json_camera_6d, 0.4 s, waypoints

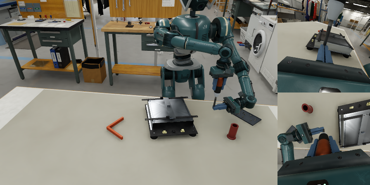R 435 -27 1092, 1 85 53, -99 8 -9, 34. L 446 88 1165, -99 15 -3, -11 -53 84, 2. Base. Camera 822, -2 -85 -53
{"right": {"position": [0.435, -0.027, 1.092], "rotation": [0.119, 0.524, -0.844, -0.993, 0.075, -0.094], "gripper": 0.034}, "left": {"position": [0.446, 0.088, 1.165], "rotation": [-0.112, -0.836, -0.537, -0.110, -0.526, 0.843], "gripper": 0.002}, "base": [0.000, 0.000, 0.000]}

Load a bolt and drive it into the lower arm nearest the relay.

{"right": {"position": [0.435, -0.028, 1.092], "rotation": [0.114, 0.525, -0.843, -0.993, 0.073, -0.089], "gripper": 0.000}, "left": {"position": [0.446, 0.089, 1.165], "rotation": [-0.115, -0.837, -0.534, -0.110, -0.524, 0.845], "gripper": 0.016}, "base": [0.000, 0.000, -0.001]}
